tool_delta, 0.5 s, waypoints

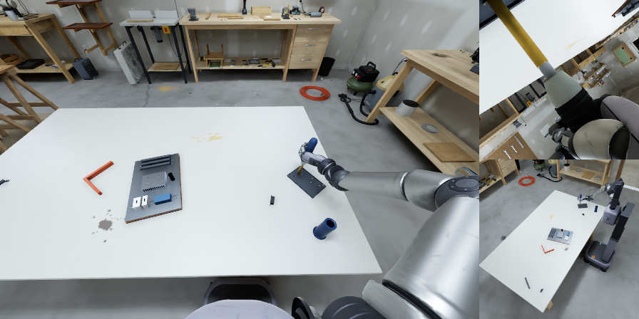R 292 501 492, 23 6 97, -96 14 22, 0, tips 13 56 98, 17 60 105, 4 31 101, -10 43 100. Base. Head 0 50. Camera 1405, 0 76 65, 100 0 0

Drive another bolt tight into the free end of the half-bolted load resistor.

R499499524524504502500t502513491i499492498m500497499r500501500 B500500500
